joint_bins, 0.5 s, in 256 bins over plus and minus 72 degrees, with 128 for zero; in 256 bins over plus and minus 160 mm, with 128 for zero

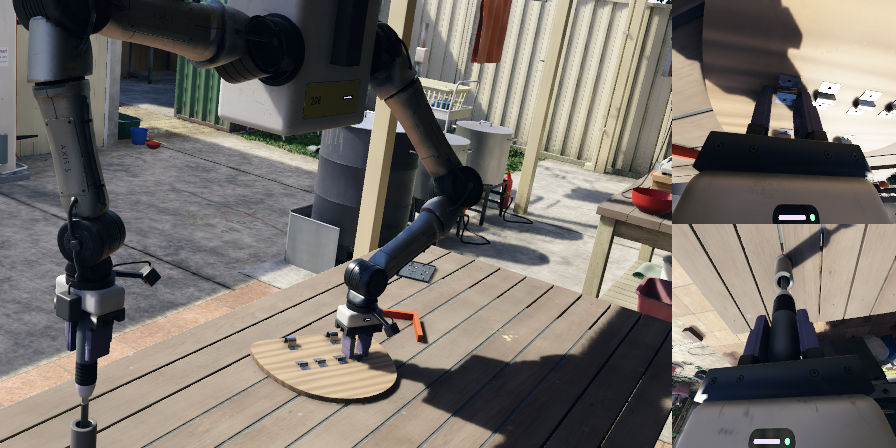R joints 22 105 -98 110 69 -15 -68, 88 -608 239, 0 0 -100, 100 -3 0, 31. L joints 39 19 -120 95 -152 62 78, 194 64 26, 1 -1 -100, -48 -88 0, 28. Torso joints 570. Base. Camera 885 -1315 801, -47 83 -30, 84 53 13

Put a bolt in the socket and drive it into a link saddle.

124 144 136 139 149 126 108 0 128 128 128 128 128 128 128 76 128 128 128 128
